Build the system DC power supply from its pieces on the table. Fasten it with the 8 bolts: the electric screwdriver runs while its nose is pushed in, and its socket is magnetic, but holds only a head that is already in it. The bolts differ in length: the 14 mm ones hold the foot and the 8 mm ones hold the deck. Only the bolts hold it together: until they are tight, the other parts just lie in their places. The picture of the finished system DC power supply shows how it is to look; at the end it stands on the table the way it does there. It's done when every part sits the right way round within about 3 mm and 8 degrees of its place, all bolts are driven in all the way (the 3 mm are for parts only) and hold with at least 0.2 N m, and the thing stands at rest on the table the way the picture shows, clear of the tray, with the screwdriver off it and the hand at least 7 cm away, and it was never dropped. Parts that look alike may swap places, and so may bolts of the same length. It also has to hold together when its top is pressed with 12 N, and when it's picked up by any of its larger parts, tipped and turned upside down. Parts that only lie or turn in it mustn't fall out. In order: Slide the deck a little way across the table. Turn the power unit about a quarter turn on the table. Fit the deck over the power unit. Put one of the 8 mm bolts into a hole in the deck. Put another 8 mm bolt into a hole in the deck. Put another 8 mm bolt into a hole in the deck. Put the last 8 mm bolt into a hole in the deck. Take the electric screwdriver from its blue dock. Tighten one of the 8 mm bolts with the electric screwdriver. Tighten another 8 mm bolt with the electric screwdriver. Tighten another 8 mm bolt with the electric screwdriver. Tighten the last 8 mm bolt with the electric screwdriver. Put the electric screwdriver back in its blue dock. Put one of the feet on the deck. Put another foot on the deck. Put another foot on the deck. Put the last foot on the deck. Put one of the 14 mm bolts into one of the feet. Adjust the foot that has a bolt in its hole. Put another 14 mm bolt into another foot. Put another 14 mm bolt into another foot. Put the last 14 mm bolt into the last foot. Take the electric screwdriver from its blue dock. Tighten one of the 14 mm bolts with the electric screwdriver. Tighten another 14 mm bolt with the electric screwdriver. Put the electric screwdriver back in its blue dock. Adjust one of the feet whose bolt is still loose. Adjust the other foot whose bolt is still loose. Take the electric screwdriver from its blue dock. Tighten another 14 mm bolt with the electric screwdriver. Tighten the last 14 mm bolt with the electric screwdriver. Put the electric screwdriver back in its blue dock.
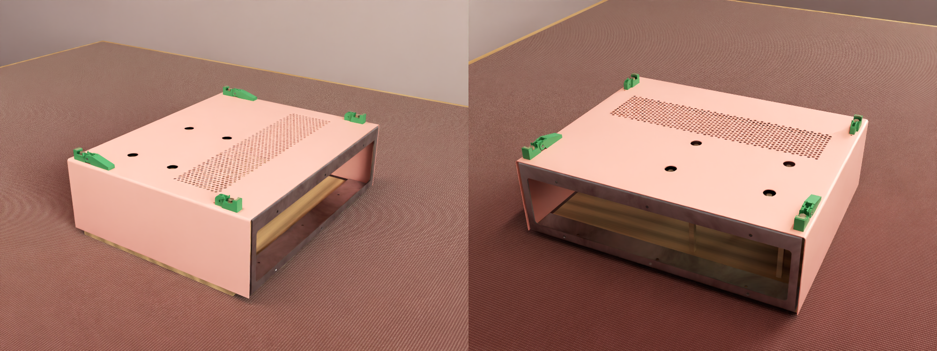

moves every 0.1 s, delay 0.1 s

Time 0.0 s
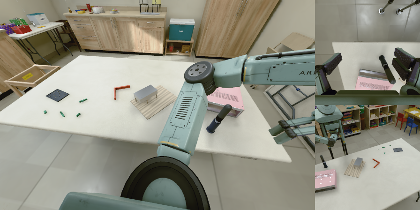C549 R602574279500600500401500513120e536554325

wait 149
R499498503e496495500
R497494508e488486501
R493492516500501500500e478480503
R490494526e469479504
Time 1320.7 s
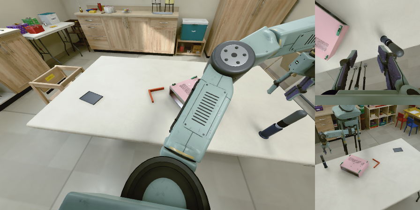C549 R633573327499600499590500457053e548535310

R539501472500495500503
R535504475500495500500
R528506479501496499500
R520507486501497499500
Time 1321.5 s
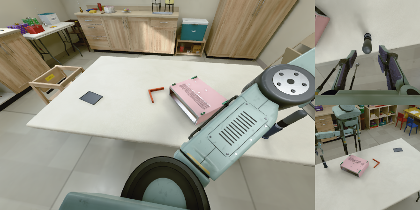C549 R651576314500600500594500465056e567541295

hold
hold
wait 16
R500503500
R500509500
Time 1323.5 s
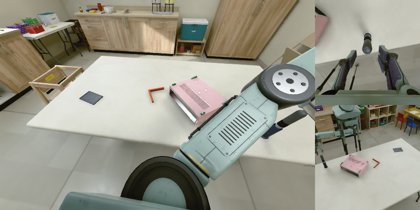C549 R651577314500600500594500465056e566541295

R500516500500499500503
R501523501
R501527502500500500495
R501530501
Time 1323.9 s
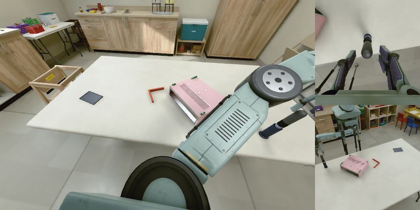C549 R651586314500600500594500466058e564544300

R500532500499500500490
R500532500
R500529501
R500521500
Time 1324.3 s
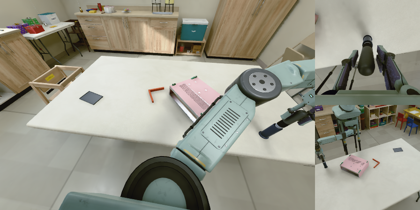C549 R651600315500600499594500466048e563549305

R500513500
R500506500
R500501500500500500503
R500500500500500500503
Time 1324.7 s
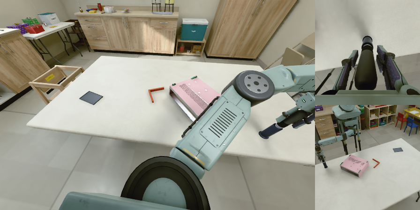C549 R651604315500600499594500466050e562551306

R500500499500500500460
R500500500500500500460
R500499500500500500460
R500500500500500500460
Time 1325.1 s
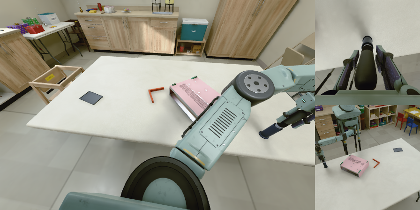C549 R651603315500600499594500466034e562551306

R500500500500500500466
hold
hold
hold
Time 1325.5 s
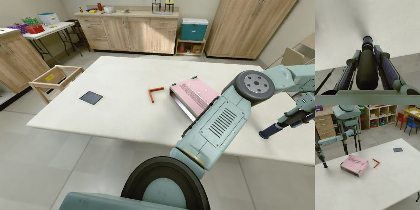C549 R651603315500600499594500466032e562551306

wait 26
R500497500
R500491500
R500481500
R500471500
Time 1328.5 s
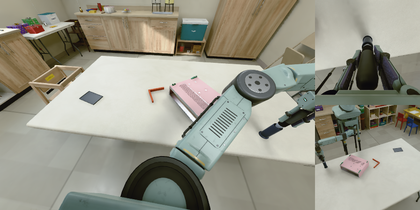C549 R651600315500600499594500466032e562549305

R500466500
R500464500
R500464500
R500467500501500500500
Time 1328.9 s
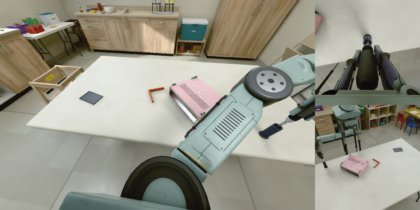C549 R651585315500600499594500466032e565544299

R500472499
R500480499
R499489499500500500500
hold
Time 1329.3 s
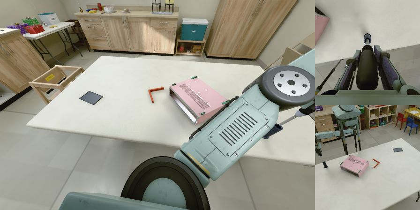C549 R651576314500600500594500466032e567541294

R500498501
hold
hold
hold
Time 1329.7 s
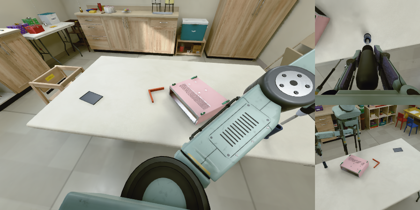C549 R651575314500600500594500466032e568541294

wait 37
R498499501
R494499505
R488498510500501500500
R481498517499502500500
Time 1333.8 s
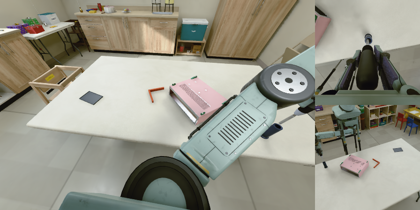C549 R649576317500600500594500465032e564540297

R474497522499502500500
R469497526499503501500
R466497530499503501500
R465497531498503501500
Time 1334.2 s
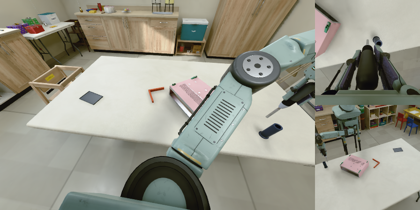C549 R636575328499600499592500461032e551538309

R464497531499503501500
R463498531499503501500
R464498529499503501500
R465497529499503501500
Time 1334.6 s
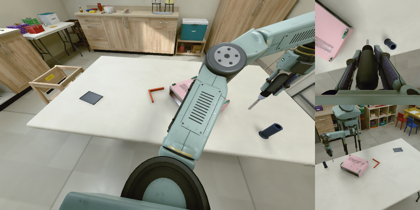C549 R620574342498600497590500457032e538537317

R467496528499503501500
R471497526
R477498521500502500500
R483498515
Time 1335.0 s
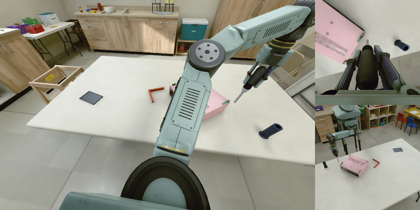C549 R607574353498600496589500454032e528536321

R490497509500501501500
R495498505
R499499501
R500499500500500500500
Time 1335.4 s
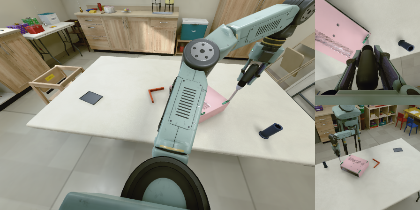C549 R604573355497600496588501453032e527536321

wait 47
R500499501
R502501504
R504503507
R505505507
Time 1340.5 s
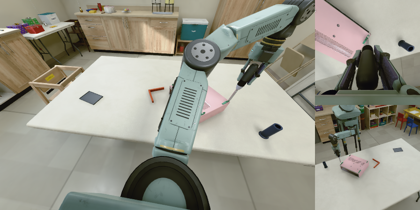C549 R605574357497600496588501453032e529537321

R504505505
R502504502
R500502500
R499501500
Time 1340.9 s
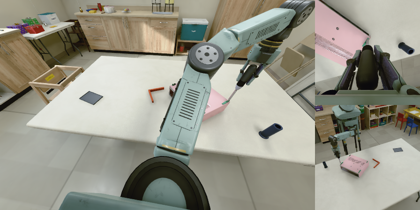C549 R607576358497600496588501453032e530539321

hold
hold
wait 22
R500500500
R500501500
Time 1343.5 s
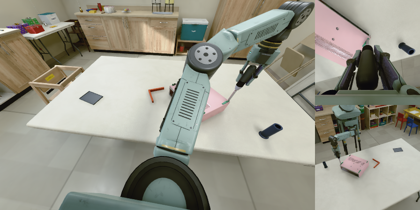C549 R606577358497600496588501453032e530539321

R500501500
R500501500
R499501499
hold
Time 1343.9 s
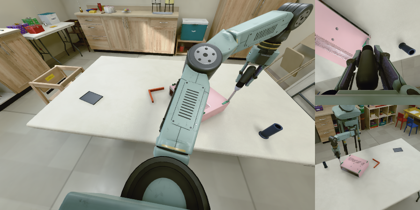C549 R606577358497600496588501453032e530539322

R499499499
hold
hold
hold
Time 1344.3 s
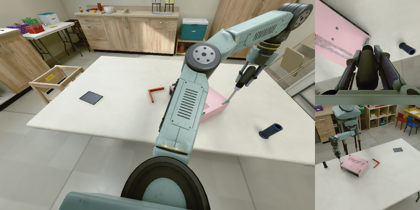C549 R606577358497600496588501453032e529539322

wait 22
R499500500
R499501500
R499502499
hold
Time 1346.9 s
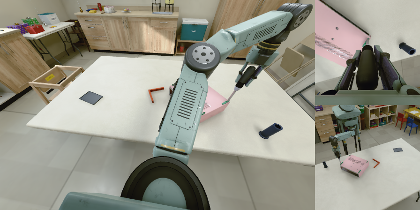C549 R606577358497600496588501453032e528539322

hold
R500501500
hold
hold
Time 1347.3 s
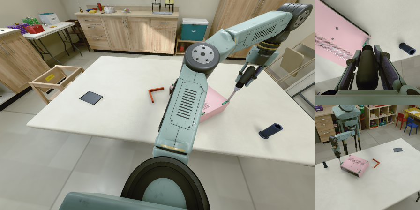C549 R606577358497600497588501453032e529539322

hold
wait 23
R500502499
R500503499
R500503500
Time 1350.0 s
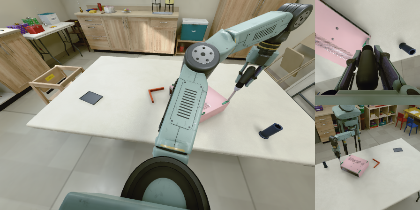C549 R606578358497600497588501453032e528539322

R499503500
R500504500
hold
hold
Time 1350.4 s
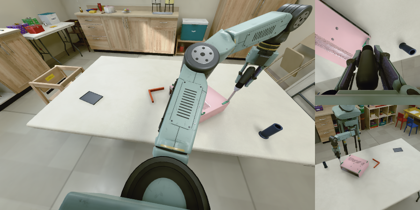C549 R606578358497600497588501453032e529539322

hold
R499504500
hold
hold
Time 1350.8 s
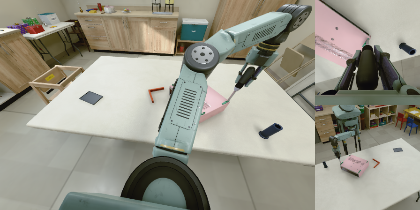C549 R606578358498600497588501453032e528539323

R500504500
hold
hold
hold
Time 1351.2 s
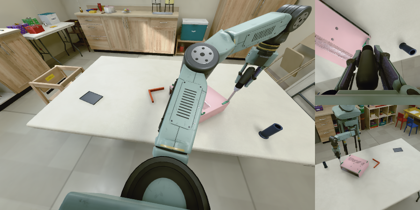C549 R606578358497600497588501453032e528539322

R500504500
hold
hold
R499504500
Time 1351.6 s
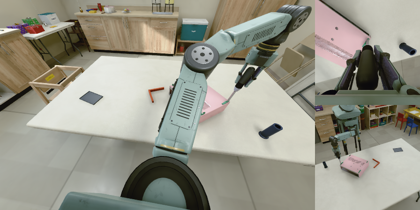C549 R606578358497600497588501453032e528539322

hold
R500504500
R500504500
hold
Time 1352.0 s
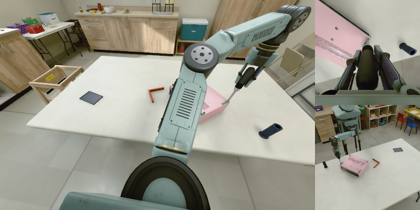C549 R606579358497600497588501453032e528539323

hold
hold
R500504500
hold
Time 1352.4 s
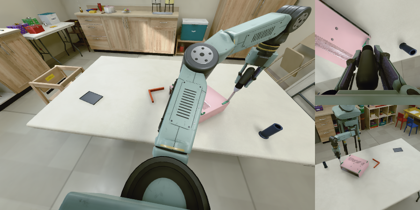C549 R606579358497600497588501453032e528539323

hold
R499504500
hold
R500504500
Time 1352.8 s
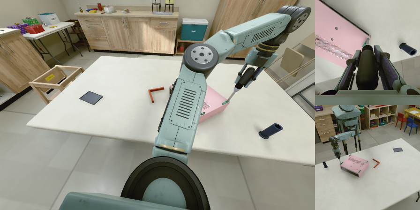C549 R606579358498600497588501453032e528539323

hold
hold
R499504500
hold
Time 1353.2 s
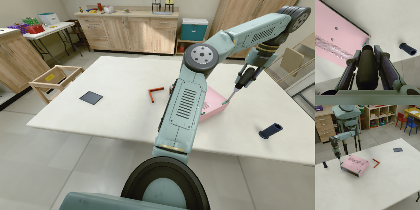C549 R606579358497600497588501453032e528539323

hold
R500504500
R500505500
hold
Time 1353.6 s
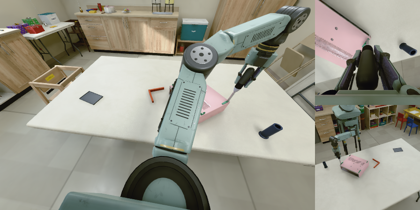C549 R606579358497600497588501453032e528539323

hold
hold
hold
hold
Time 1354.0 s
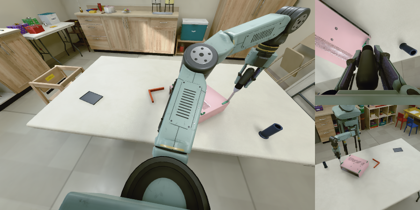C549 R606579358498600497588501453032e528539323

hold
hold
hold
hold
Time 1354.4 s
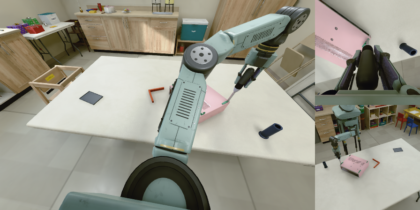C549 R606579358497600497588501453032e528539323

R500505500
hold
hold
hold
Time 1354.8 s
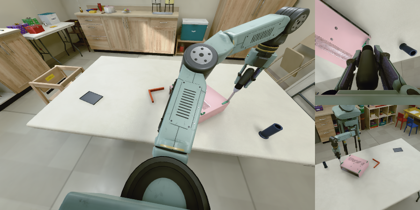C549 R606580358497600497588501453032e528540323

hold
hold
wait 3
Re499506503
hold
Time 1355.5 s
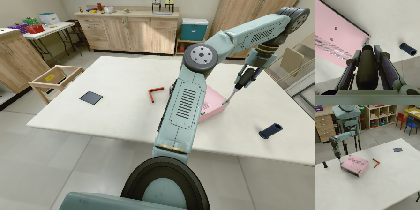C549 R606580358497600497588501453032e528540323

hold
hold
hold
hold
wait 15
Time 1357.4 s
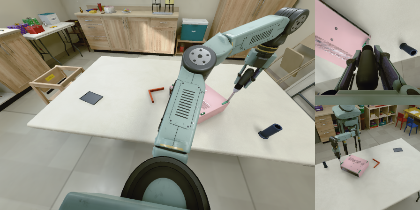C549 R606580358497600497588501453032e528541324

hold
hold
hold
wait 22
R499501500
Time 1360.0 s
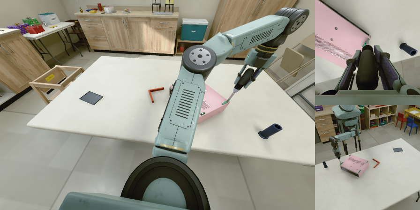C549 R606580358497600497588501453032e528541324

R499497500
R500493499
R500489499
R500481498
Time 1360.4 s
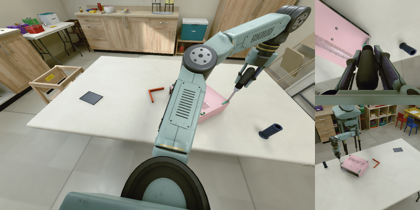C549 R606577358497600496588501453032e529540322

R500478499
R500481500
R499486500
R500491500
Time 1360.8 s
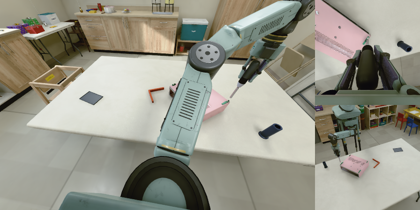C549 R606570358497600496588501453032e531537320

hold
hold
hold
hold
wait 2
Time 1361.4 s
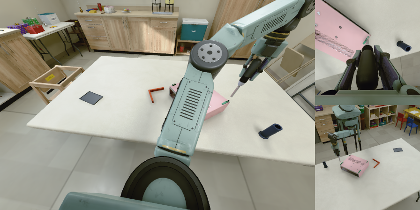C549 R606569358497600496588501453032e532537320

B507500500
B521501500
B537502500
B547502500
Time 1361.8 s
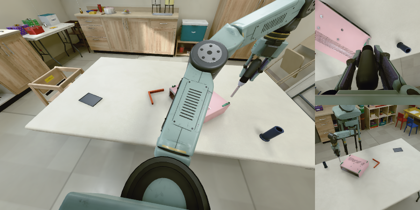C549 R606569358497600497588501453032e532537320

B548502499
B542502499
B528502500
B511501500
